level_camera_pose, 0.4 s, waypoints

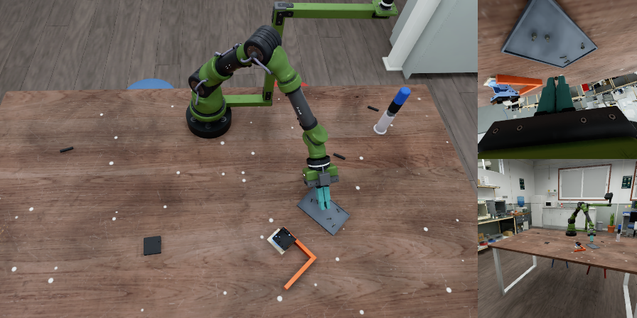R 286 943 398, 20 69 -70, 98 -9 19, 6. Camera 1013, 2 86 51, 100 -2 0
R571736350520569430598491519006

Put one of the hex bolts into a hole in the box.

R561726343528581448593464494006
